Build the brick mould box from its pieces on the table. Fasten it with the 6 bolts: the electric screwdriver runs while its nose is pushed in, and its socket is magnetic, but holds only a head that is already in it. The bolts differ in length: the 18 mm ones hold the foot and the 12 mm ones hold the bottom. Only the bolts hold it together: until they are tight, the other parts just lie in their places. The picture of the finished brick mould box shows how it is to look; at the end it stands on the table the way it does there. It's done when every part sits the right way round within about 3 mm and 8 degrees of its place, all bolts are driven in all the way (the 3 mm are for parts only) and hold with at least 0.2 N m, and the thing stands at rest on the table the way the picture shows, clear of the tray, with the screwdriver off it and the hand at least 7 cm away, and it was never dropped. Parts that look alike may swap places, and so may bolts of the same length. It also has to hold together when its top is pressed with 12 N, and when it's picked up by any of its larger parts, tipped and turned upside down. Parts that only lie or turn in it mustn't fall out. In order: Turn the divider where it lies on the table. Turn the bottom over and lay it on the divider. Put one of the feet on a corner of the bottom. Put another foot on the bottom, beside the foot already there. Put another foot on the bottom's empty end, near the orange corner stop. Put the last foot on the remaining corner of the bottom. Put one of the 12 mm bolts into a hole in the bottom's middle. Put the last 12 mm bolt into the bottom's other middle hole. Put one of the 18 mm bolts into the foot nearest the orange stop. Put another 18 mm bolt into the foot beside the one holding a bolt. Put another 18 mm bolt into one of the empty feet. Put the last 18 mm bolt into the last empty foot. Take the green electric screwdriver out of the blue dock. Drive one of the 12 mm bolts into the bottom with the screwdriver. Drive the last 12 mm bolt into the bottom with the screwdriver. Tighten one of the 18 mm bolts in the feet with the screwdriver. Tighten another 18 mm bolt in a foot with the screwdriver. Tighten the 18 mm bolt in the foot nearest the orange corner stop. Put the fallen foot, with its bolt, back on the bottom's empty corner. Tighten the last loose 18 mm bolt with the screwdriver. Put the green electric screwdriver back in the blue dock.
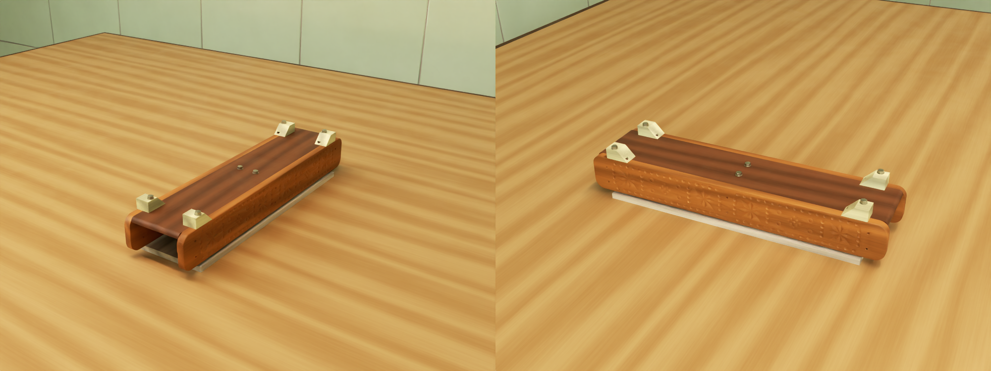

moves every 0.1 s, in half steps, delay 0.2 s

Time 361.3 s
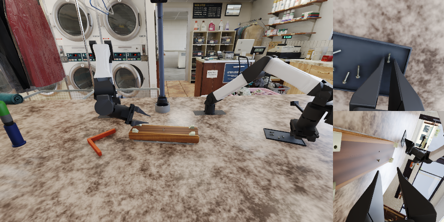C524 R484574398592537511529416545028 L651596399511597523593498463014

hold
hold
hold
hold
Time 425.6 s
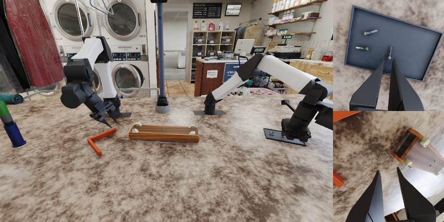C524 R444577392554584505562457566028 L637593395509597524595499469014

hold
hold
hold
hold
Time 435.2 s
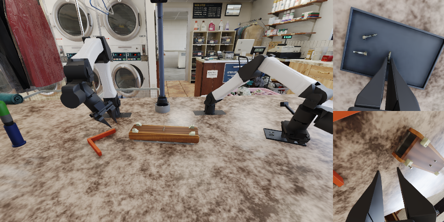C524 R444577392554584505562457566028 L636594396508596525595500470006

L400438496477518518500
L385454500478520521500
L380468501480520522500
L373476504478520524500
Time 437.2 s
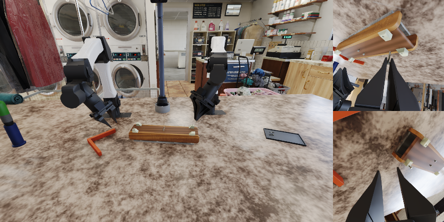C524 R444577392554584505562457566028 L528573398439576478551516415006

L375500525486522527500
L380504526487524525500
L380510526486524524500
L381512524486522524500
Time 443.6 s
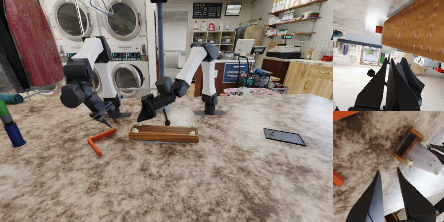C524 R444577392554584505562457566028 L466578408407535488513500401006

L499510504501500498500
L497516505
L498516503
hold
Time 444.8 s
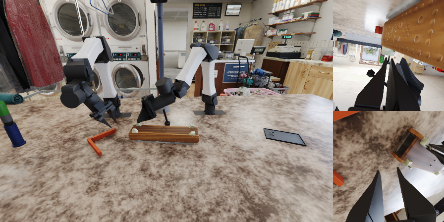C524 R444577392554584505562457566028 L466579408407535487513500401006

hold
hold
L499514504
hold
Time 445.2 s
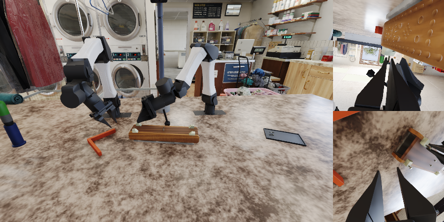C524 R444577392554584505562457566028 L466579408407535487513500401006

hold
hold
hold
hold
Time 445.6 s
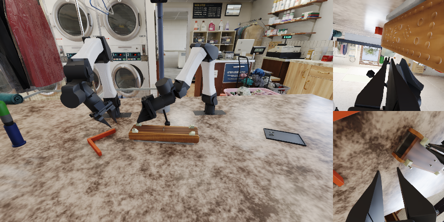C524 R444577392554584505562457566028 L466579408407535488513500401006

hold
hold
hold
hold
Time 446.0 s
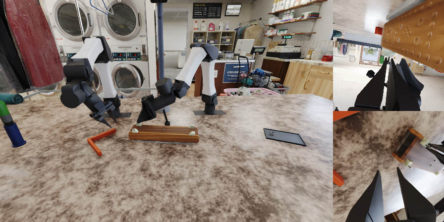C524 R444577392554584505562457566028 L466579408407535488513500401006

hold
hold
hold
hold
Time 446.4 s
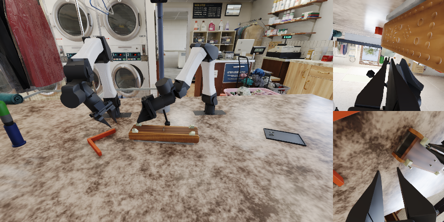C524 R444577392554584505562457566028 L466579408407535488513500401006

hold
hold
hold
hold
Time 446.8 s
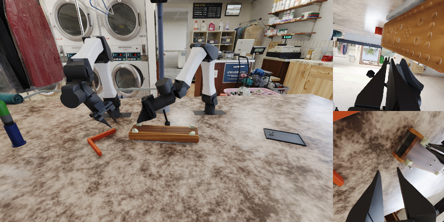C524 R444577392554584505562457566028 L466579408407535488513500401006

hold
hold
hold
hold
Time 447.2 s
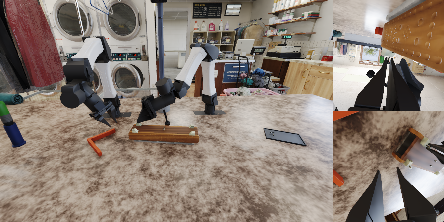C524 R444577392554584505562457566028 L466579408407535488513500401006

hold
hold
hold
hold
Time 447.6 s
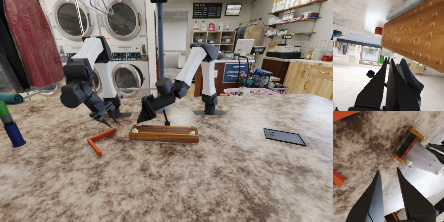C524 R444577392554584505562457566028 L466579408407535488513500401006

hold
hold
hold
hold
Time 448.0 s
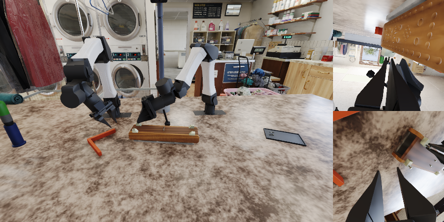C524 R444577392554584505562457566028 L466579408407535488513500401006

hold
hold
L497508500
L496502495502500501508
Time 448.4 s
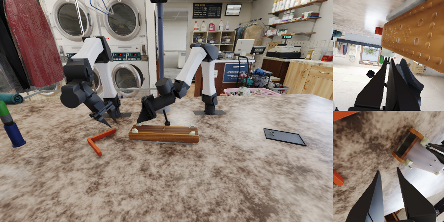C524 R444577392554584505562457566028 L466579408407535488513500401006

L496500492
L493498495
L493488495499500504500
L497476498
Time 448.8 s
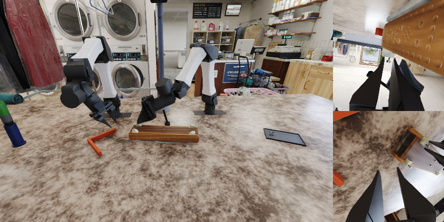C524 R444577392554584505562457566028 L466580408407535488513501401014

L498468499
L500458497498500503500
L509446494496500502500
L527436485493500495500
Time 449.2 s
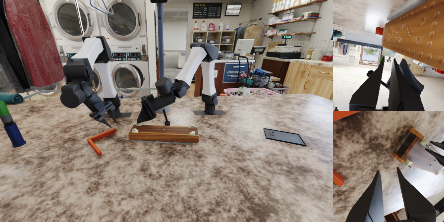C524 R444577392554584505562457566028 L466578408407536488514501401014

L558440480493500485500
L589454477496500478500
L612470483499500473500
L617482489501500471500
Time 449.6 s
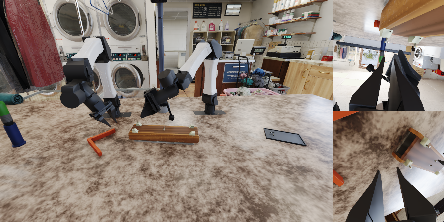C524 R444577392554584505562457566028 L476570405411544487514498401014

L618486492499498470500
L622488490498496472500
L620492489498496472500
L621496487498496472500
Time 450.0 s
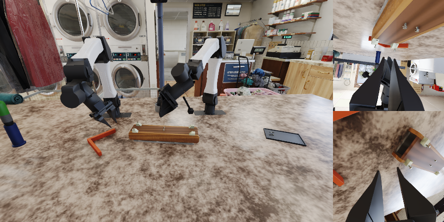C524 R444577392554584505562457566028 L496570403421560486515497401014

L621498487497496469500
L623498491499498470500
L627498493500498468500
L629500497500498468500
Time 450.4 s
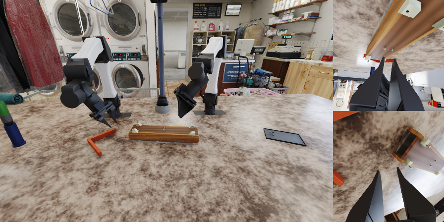C524 R444577392554584505562457566028 L522572402437576486516494401014

L626504500503500468500
L623510503505500469500
L622510500505500469500
L626512498506500467500
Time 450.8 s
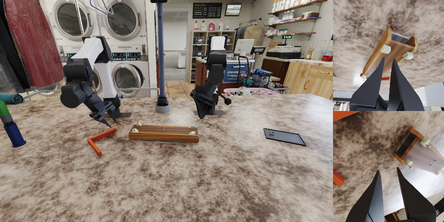C524 R444577392554584505562457566028 L543574402452587487515494401014

L626510498507500469500
L624512501507500469500
L621514501505502469500
L620516499505502469500
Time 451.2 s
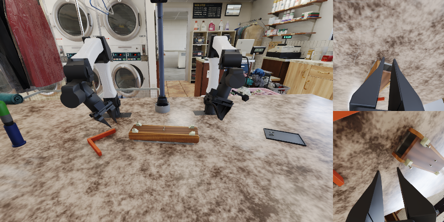C524 R444577392554584505562457566028 L569577402473596491515495401014

L618520502506502470500
L618524509509500470500
L620528510509500470500
L620532510508502471500
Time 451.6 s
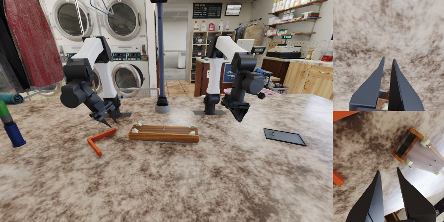C524 R444577392554584505562457566028 L589579402490599493513495401014

L618536509509502472500
L611536509509500472500
L602536510508500474500
L589536513508500479500
